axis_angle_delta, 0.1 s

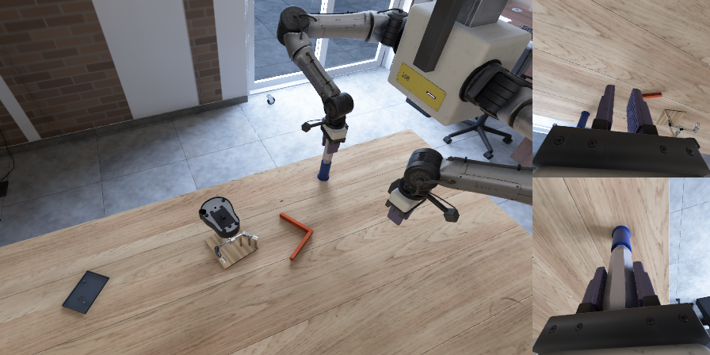R 367 -43 925, 0 0 -100, -11 -99 0, 34. L 407 347 1019, 0 0 -100, 97 22 0, 21. Base. Camera 937 666 1701, -28 -62 -73, -92 39 2

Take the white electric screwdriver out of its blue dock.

right position: 0.0 0.0 0.0; rotation: 0.95 -0.30 -0.02 0.2; gripper: 0.0
left position: 0.0 0.0 0.0; rotation: -0.91 0.23 -0.34 0.1
base: 0.0 0.0 0.0
